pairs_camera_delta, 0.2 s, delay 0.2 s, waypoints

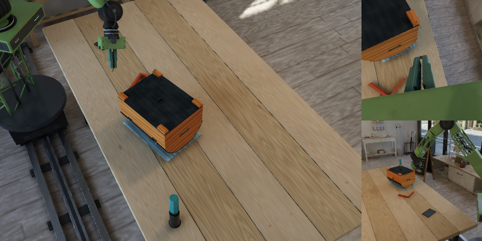R -295 -224 1643, 1 98 21, -86 12 -50, 6. Base. Camera 1368, -1 -63 -77

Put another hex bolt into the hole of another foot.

position x=+1 y=+2 z=-1 rotation rx=-0.1 ry=-0.1 rz=-0.1 grip=-6 | base forward=+0 left=+0 turn_left=+0.0
